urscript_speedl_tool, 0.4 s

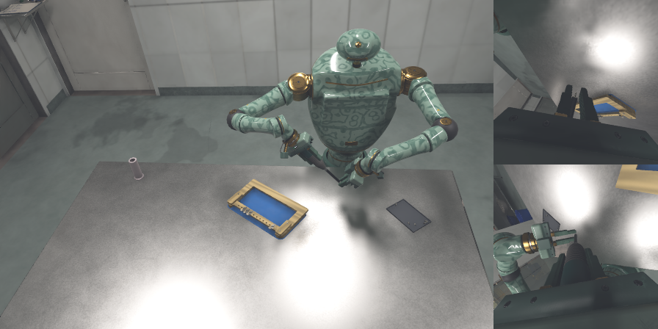R 160 1061 1189, 64 75 -13, -71 65 26, 35. L 273 1178 1165, -49 81 32, -36 15 -92, 15. Base. Camera 1282, -7 66 74, 99 11 0

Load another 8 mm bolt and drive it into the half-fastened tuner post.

speedl(in_tool([0.001, 0.001, -0.011, 0.00, 0.00, 0.00]), a=5) # right
rq_move(196) # right
speedl(in_tool([0.000, 0.000, -0.007, 0.00, 0.00, 0.00]), a=5) # left
rq_move(220) # left
set_base([0.000, 0.000, 0.000])
